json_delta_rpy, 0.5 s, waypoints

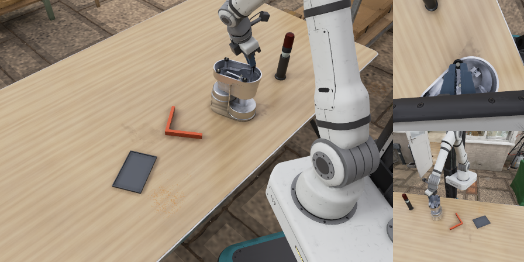R 61 -513 969, -40 -7 -91, -19 98 1, 6. Base. Camera 508 372 1679, -19 -65 -74, -96 27 1

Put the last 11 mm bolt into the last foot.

{"arm": {"position": {"x": -0.1, "y": -0.1, "z": -5.9}}, "base": {"forward": 0.0, "left": -0.1, "turn_left": 0.0}}
